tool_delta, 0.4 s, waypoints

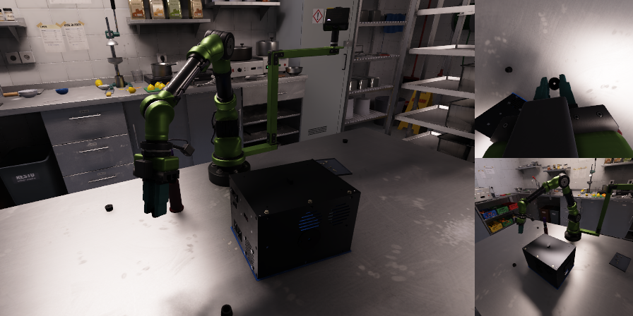R -198 355 506, -9 95 -31, -86 8 50, 23. Camera 524, -1 42 91, 100 3 0

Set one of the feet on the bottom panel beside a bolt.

R451367458512501456478
